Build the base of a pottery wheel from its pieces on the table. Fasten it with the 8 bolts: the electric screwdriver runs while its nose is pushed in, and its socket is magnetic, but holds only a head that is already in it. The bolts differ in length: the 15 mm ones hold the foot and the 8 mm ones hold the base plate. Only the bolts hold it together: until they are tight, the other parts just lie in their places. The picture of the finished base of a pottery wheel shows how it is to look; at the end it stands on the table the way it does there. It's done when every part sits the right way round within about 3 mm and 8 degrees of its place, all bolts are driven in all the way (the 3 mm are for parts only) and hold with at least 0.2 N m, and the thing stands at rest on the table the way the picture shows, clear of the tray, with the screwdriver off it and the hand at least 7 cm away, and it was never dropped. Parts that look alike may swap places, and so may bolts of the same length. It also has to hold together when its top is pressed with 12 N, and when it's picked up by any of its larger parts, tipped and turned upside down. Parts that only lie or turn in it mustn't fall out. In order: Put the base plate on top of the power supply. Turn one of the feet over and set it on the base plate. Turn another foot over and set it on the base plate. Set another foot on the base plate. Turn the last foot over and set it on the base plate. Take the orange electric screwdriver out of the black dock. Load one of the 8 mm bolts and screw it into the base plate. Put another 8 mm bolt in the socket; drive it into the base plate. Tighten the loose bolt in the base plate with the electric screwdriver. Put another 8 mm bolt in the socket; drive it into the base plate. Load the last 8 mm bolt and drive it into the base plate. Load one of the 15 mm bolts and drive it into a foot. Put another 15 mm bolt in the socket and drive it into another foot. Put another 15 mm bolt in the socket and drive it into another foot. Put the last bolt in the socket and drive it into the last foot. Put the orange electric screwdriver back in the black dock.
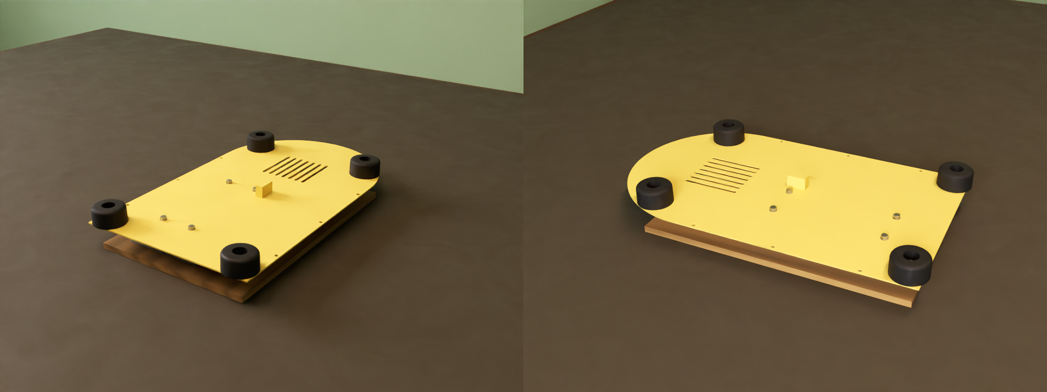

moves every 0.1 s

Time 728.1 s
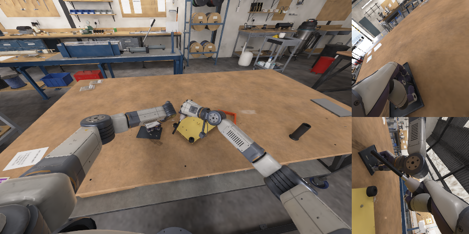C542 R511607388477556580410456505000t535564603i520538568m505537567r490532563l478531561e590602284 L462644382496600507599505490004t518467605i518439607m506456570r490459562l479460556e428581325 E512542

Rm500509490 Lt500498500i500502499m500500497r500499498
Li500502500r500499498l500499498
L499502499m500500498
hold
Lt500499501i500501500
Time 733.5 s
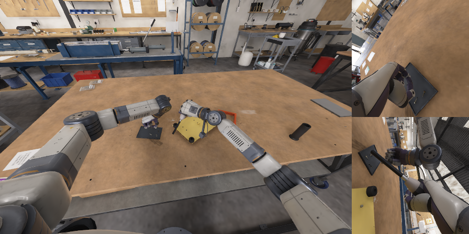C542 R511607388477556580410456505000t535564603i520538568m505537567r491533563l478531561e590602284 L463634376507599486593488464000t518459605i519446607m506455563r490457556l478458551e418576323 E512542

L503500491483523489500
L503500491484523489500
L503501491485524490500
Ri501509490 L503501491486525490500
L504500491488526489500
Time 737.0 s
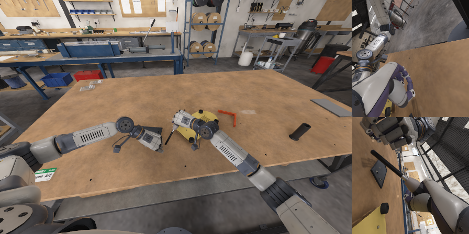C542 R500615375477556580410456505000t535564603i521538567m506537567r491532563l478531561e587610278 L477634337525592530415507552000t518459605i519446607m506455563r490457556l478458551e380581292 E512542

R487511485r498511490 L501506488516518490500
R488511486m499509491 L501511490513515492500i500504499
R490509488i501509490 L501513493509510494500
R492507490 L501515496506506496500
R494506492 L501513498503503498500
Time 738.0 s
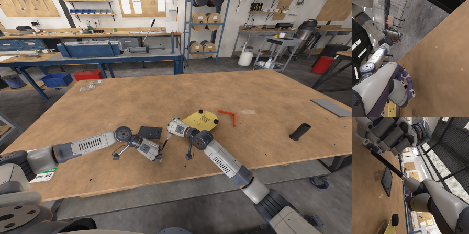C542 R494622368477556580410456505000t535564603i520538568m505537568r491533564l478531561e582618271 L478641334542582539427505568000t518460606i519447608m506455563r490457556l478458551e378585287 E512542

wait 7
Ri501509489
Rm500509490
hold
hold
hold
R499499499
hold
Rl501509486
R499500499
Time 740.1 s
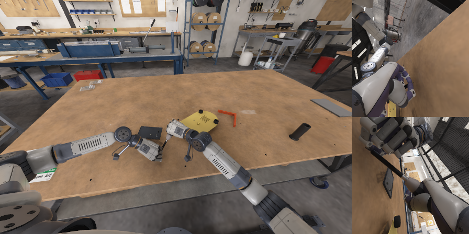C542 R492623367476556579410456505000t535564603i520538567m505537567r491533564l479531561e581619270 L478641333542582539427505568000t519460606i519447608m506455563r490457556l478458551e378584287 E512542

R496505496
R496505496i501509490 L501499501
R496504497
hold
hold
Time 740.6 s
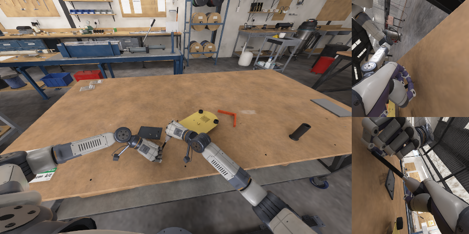C542 R491625366476556579410456504000t535564603i520538567m505537567r491533564l478531561e580620270 L478642333542582539427505568000t519460606i520447607m506455563r490457556l478458551e378584286 E512542

Lt499494497
R500500499501501500500
R501498500r499510488 Lt499495497
R502497501 Lt500498499i500501500
R501497501l500509487 Lt500501500i500499500
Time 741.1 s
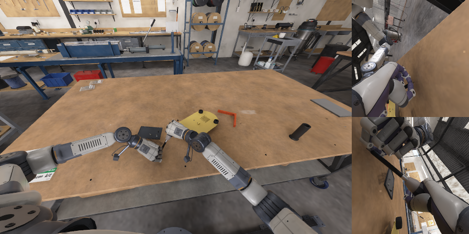C542 R492624366476556579411455505000t535564603i520538567m505537567r491532563l478531561e581619270 L478641333542582539427505568000t519459606i520448607m506455563r490457556l478458551e378585287 E512542

R501497500i500509490 Lt500503500i500497500
L500498501t500501500i500500499
R501498500 L500498500t500502500i500498500
R502498501 L500498500t500504500i499495500m500500501r500500501l500500501
R503497502i501509490 L500496500i499493501m500501505r500501502l500502504
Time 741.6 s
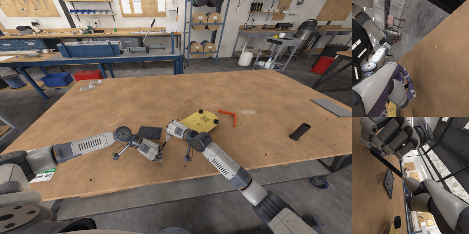C542 R492623366476556579411455505000t535564603i520538567m505537567r491532563l478531561e581619270 L478641334542582539427505568000t519461606i520446607m506455563r490457556l478458551e378584287 E512542

R504495503r499510489 L500493500t499504500i498493501m500501506r500502506l500501503
R504494504 L500487500i499496501m500500506r500501504l501502505
R504493504 L500481500i500499500m500500506l500500503
R504494504e501499503 L500478499i500501500m500500502r500500502l500500502e496488503
R503495503l500508486 L500479499m500500502l500500502
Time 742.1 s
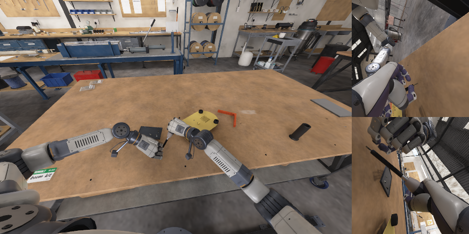C542 R494621368477556580411455505000t535564603i520538567m505537567r491532563l478531561e582618271 L478633334542582539427505568003t518466606i518439607m506456571r490459562l478460557e377581287 E512542

L500485500m500500502r500500502
Lr500500502
Lr500500502l501500501
Lm500500501
Lr500501501l501501501
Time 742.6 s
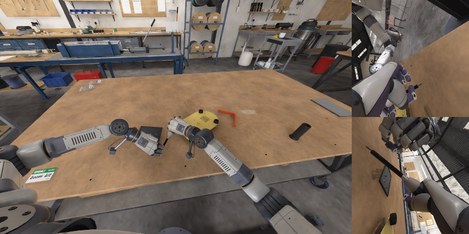C542 R494620369477556580411456505000t535564603i520538567m505537567r491532563l478531561e582618272 L478629334542582539427505568003t518466606i518439608m507456573r490459565l479460559e376579288 E512542

Lr500501501
Rr499511489
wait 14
Rr498510489
Ri502509490
hold
hold
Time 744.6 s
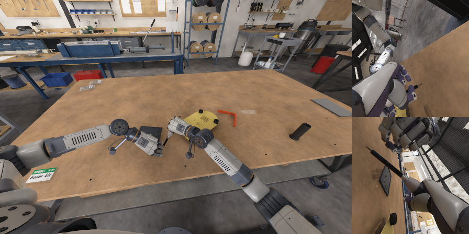C542 R494620369477556580411455505000t535564603i521538567m505537567r490532563l478531561e582618272 L478629334542582539427505568003t518466606i518439608m507457574r490460566l479461560e376579288 E512542

Ri501509490
hold
hold
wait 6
R501497502500500499500i500509490
R501493505502499498500r499511490
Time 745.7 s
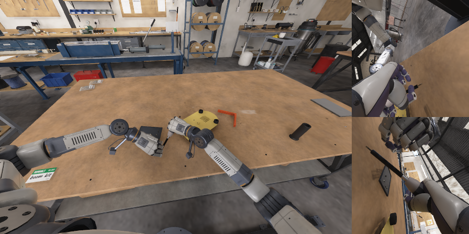C542 R494620369477556580410456505000t535564603i520538567m505537567r490532563l478531561e582617272 L478629334542582539427505568003t518466606i518439608m507457574r490460566l479461560e376579288 E512542

R502486511506499496500
R502480516509499493500
R503473522512499490500
R504468526514498487500i501509490
R505464529517498486500r499510489
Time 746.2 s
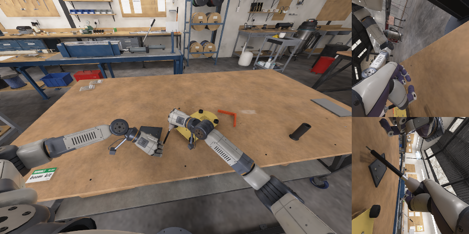C542 R496609378482544588405468496000t535564603i520538568m505537568r491533564l478531561e584609281 L478629334542582539427505568003t518466606i518439608m507457574r490460566l479461560e376579288 E512542

R504464529518498485500
R503464529519497484500
R502465529519497484500
R502471527518498485500
R501480523516498487500l500508485
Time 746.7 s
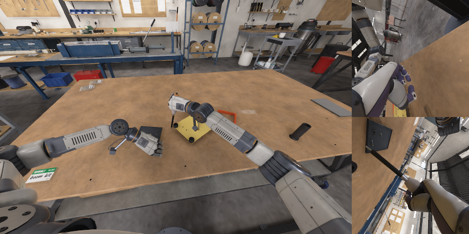C542 R497592392486520597401495487000t535564603i520538568m505537568r491533564l478531561e585591293 L478629334542582539427505568003t518466606i518439608m507457574r490460566l479461560e376579288 E512542

R500490517512498489500
R500498511509499493500
R500505505504499496500
R500508502
R501505500
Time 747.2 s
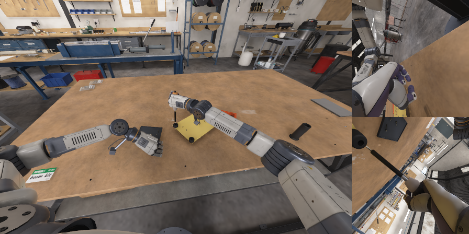C542 R497590399485504599402511485000t535564603i520538568m505537567r491533564l478531561e585584297 L478629334542582539427505568003t518466606i518439608m507457574r490460566l479461560e376579288 E512542

R500503499
R500500499500500500500
hold
Rm500509491
hold
hold
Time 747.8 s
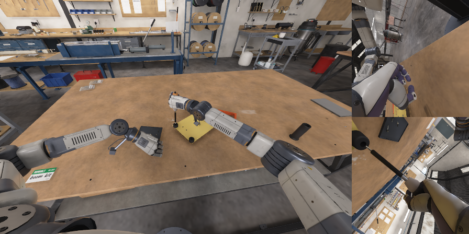C542 R497590398485504599402512485000t535564603i520538568m506537568r491533564l478531561e585584297 L478629334542582539427505568003t518466606i518439608m507457574r490460566l479461560e376579288 E512542

hold
Rr499510488
hold
hold
hold
R500501500l501509486
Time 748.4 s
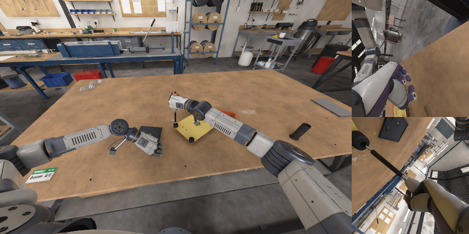C542 R497591398485504599402512485000t535564603i520538568m506537568r491532563l478531561e585584297 L478629334542582539427505568003t518466606i518439608m507457574r490460566l479461560e376579288 E512542

R500503500
R501506499
R501507499
R501507499m499509490r498510489
R500505499l500508486
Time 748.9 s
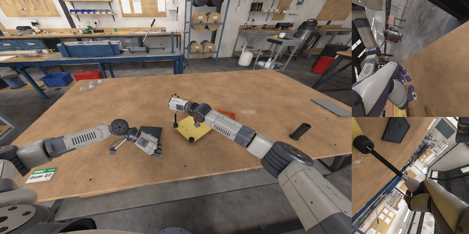C542 R498594398485504599402511485000t535564603i520538568m505537568r491532563l479531561e585585296 L478629334542582539427505568003t518466606i518439608m507457574r490460566l479461560e376579288 E512542

R500504499
R500502500i502509490
hold
hold
Ri501509490
Rm500509490
Rl500508486
hold
hold
hold
Rr499511489
Ri500509490
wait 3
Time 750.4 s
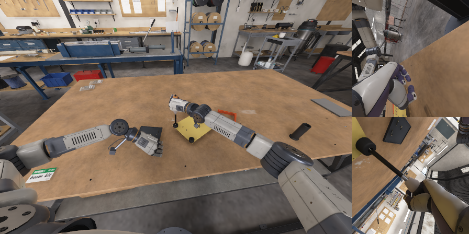C542 R498595398485504599402512485000t535564603i520538568m505537567r491533563l478531561e585586296 L478629334542582539427505568003t518466606i518439608m507457574r490460566l479461560e376579288 E512542

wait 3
R500501499i501509490
R500502499
R500502500
R500501500
R500501500
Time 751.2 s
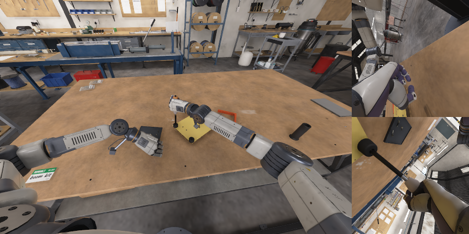C542 R498596398485504599402512485000t535564603i520538568m505537567r491533563l478531561e585586296 L478629334542582539427505568003t518466606i518439608m507457574r490460566l479461560e376579288 E512542

R500502500
hold
R500501500
hold
hold
hold
Rr499511490
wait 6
Rr498510489
hold
hold
R498500500
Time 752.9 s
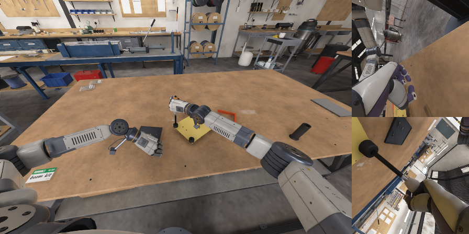C542 R498596398485505599402512485000t535564603i520538568m505537567r490533564l478531561e585586296 L478629334542582539427505568003t518466606i518439608m507457574r490460566l479461560e376579288 E512542

R497500500
R499500500
R503500500
R502500502500501500500r499510489
R500500503
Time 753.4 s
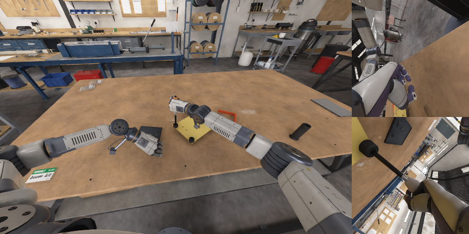C542 R498596399486505599402512485000t535564603i520538568m505537567r490533564l478531561e585586296 L478629334542582539427505568003t518466606i518439608m507457574r490460566l479461560e376579288 E512542

R497500500
R498500497
R501499498
R504500501
R502500501
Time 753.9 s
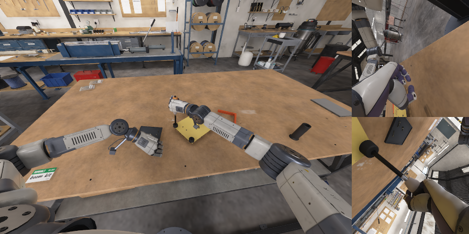C542 R498596399486504599402512485000t535564603i520538568m505537567r491533564l478531561e584587296 L478629334542582539427505568003t518466606i518439608m507457574r490460566l479461560e376579288 E512542

R499500500
hold
hold
hold
Rm500509491
hold
hold
Ri502509490
Rl500508487
hold
hold
Ri501509490m500509490
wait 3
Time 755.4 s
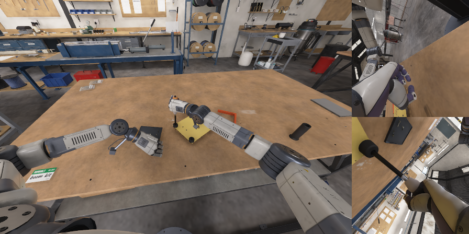C542 R497596399486504599402512486000t535564603i520538568m506537568r491533564l478531561e584587296 L478629334542582539427505568003t518466606i518439608m507457574r490460566l479461560e376579288 E512542

hold
R500502501i500509490
R500503502
R500505502
R500506501r499510488
R501506501
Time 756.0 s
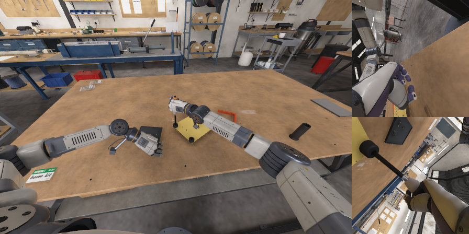C542 R497597399486505599402511485000t535564603i520538568m506537568r491533564l478531561e584586297 L478629334542582539427505568003t518466606i518439608m507457574r490460566l479461560e376579288 E512542

R501506501
Rm499509490
Rl500508486
hold
R500503500
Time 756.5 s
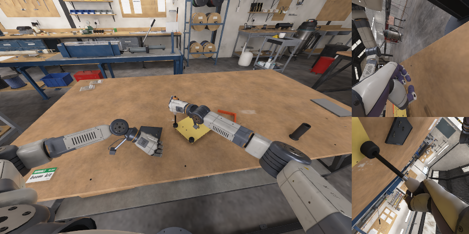C542 R497598399486506599402511485000t535564603i520538568m505537568r491532563l478531561e584585297 L478629334542582539427505568003t518466606i518439608m507457574r490460566l479461560e376579288 E512542

R500500499m500509490
R501499499i501509490
R501499499
hold
R500500500
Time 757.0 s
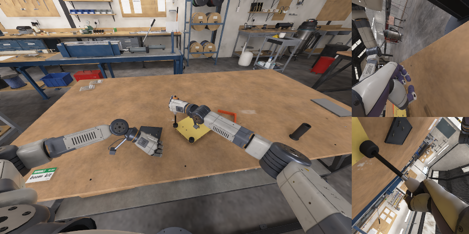C542 R498597399486505599402511486000t535564603i520538568m505537568r491532563l478531561e584586296 L478629334542582539427505568003t518466606i518439608m507457574r490460566l479461560e376579288 E512542

hold
hold
R500500500i502509489r499510489l501509486
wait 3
Rl500508486
Ri501509490m500509490
hold
R500502500
R500503500
R500504500
R500505501i500509490
R500505501
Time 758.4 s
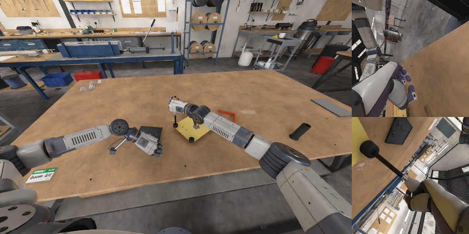C542 R497597399486505599402511486000t535564603i520538567m506537567r491532563l478531561e584586296 L478629334542582539427505568003t518466606i518439608m507457574r490460566l479461560e376579288 E512542

R500505501
R500506501l500508486
hold
hold
hold
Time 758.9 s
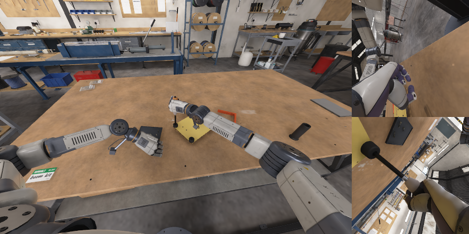C542 R497598399486505599402512485000t535564603i520538567m506537567r491532563l478531561e584586297 L478629334542582539427505568003t518466606i518439608m507457574r490460566l479461560e376579288 E512542

hold
Ri501509490
hold
hold
hold
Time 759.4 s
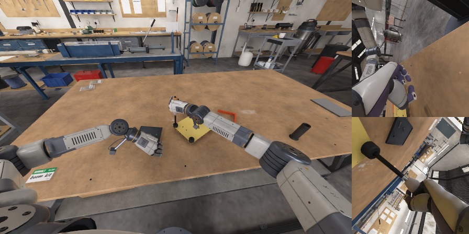C542 R497598399486505599402512485000t535564603i520538567m506537567r491532563l478531561e584586297 L478629334542582539427505568003t518466606i518439608m507457574r490460566l479461560e376579288 E512542

hold
hold
hold
hold
R500505500
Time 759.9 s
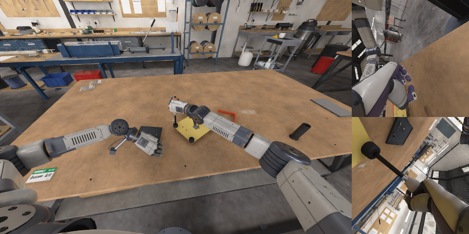C542 R497598399486505599402512485000t535564603i520538567m506537567r491532563l478531561e584586297 L478629334542582539427505568003t518466606i518439608m507457574r490460566l479461560e376579288 E512542

R500506500r499511490
hold
hold
hold
Ri502509490
